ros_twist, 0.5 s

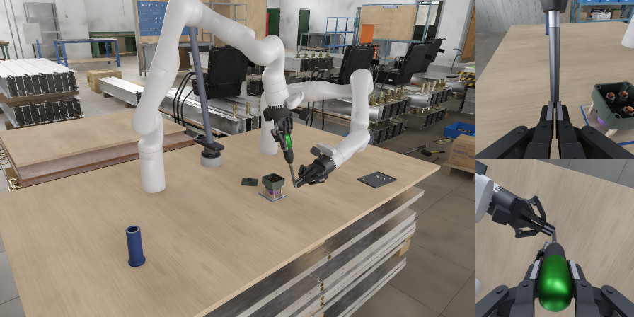R 501 -42 266, 5 29 -96, 35 -90 -25, 33. L 514 36 91, -16 -91 -38, -98 17 0, 2. Camera 1218 -855 645, -71 59 -38, 64 77 1

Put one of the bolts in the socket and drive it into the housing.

right_twist: {linear: {x: 0.000, y: -0.004, z: 0.010}, angular: {x: 0.00, y: 0.00, z: 0.00}}
right_gripper: {position: 0.023}
left_twist: {linear: {x: 0.000, y: 0.000, z: 0.000}, angular: {x: 0.00, y: 0.00, z: 0.00}}
left_gripper: {position: 0.000}
